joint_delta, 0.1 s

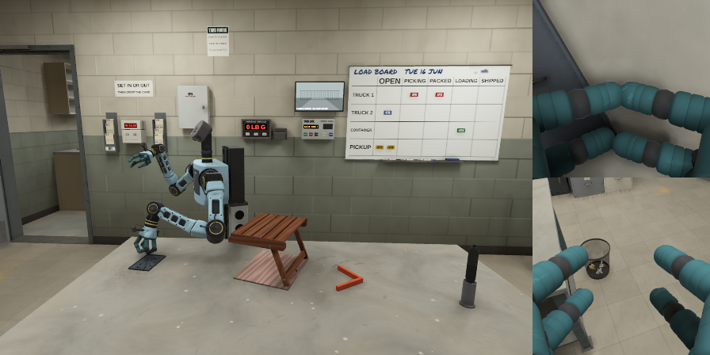R joints 27 43 28 126 92 -91 82, 442 -270 360, 66 67 -34, 71 -70 0, 45, tips 18 -31 131, 19 31 131, -19 31 131, -19 -31 131. L joints 1 43 -7 128 28 -101 143, 429 327 8, 33 18 -93, 46 -89 -1, 0, tips 19 6 109, 19 -6 109, -19 -12 111, -19 2 106. Torso joints 584. Base. Camera 407 1819 625, -37 -91 -18, -93 37 0

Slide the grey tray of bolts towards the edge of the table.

R501500500498500500499501t500500500i500500500m500500500r500500500 L515483470501480492517500t500497498i500504498m500509496r500500500 B500500500
